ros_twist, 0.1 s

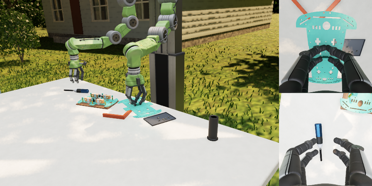R 500 -305 107, 0 0 -100, 86 52 0, 44, tips 18 -30 146, 18 30 146, -18 29 147, -18 -29 146. L 531 360 117, 0 0 -100, -96 28 0, 0, tips 18 6 146, 18 -4 146, -18 -14 146, -18 14 145. Base. Camera 1249 1193 550, -63 -70 -33, -73 68 -5

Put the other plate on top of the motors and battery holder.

right_twist: {linear: {x: -0.003, y: 0.001, z: 0.002}, angular: {x: 0.00, y: 0.00, z: 0.00}}
right_gripper: {position: 0.044}
right_thumb: {thumb_x: 0.000, thumb_y: 0.000, thumb_z: 0.000}
right_index: {index_x: 0.000, index_y: 0.000, index_z: 0.000}
right_middle: {middle_x: 0.000, middle_y: 0.000, middle_z: 0.000}
right_ring: {ring_x: 0.000, ring_y: 0.000, ring_z: 0.000}
left_twist: {linear: {x: -0.003, y: 0.003, z: 0.004}, angular: {x: 0.02, y: -0.01, z: 0.00}}
left_gripper: {position: 0.000}
left_thumb: {thumb_x: 0.000, thumb_y: 0.000, thumb_z: 0.000}
left_index: {index_x: 0.000, index_y: 0.000, index_z: 0.000}
left_middle: {middle_x: 0.000, middle_y: 0.000, middle_z: 0.000}
left_ring: {ring_x: 0.000, ring_y: 0.000, ring_z: 0.000}
cmd_vel: {linear: {x: -0.054, y: -0.046}, angular: {z: -0.01}}
